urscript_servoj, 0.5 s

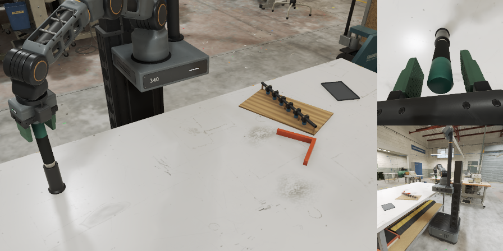R joints 50 61 45 -11 79 -69, 424 -493 210, -19 -6 -98, -36 93 1, 56. Torso joints 525. Base. Camera 1267 -544 732, -71 42 -57, 51 86 -1
servoj([0.8804, 1.0620, 0.7820, -0.1926, 1.3732, -1.2050])
rq_move(102)
set_torso([0.525])
set_base([0.000, 0.000, 0.0000])

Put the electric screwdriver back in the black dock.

servoj([0.8819, 1.0258, 0.6700, -0.1891, 1.5194, -1.2337])
set_base([0.000, 0.000, 0.0001])
